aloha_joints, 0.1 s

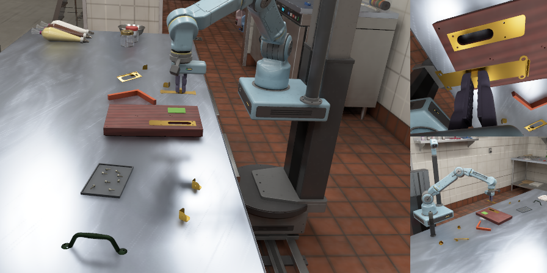R joints -61 49 -26 66 -3 82 102, 488 470 145, 0 0 -100, 100 -1 0, 7. Torso joints 430. Base. Camera 566 1740 586, -12 -90 -43, -99 10 7
[-1.059, 0.861, -0.462, 1.154, -0.044, 1.431, 1.782, 0.10, 0.430, 0.000, 0.000, 0.000]

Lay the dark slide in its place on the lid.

[-1.064, 0.929, -0.444, 1.159, 0.008, 1.341, 1.812, 0.06, 0.430, 0.000, 0.000, 0.000]
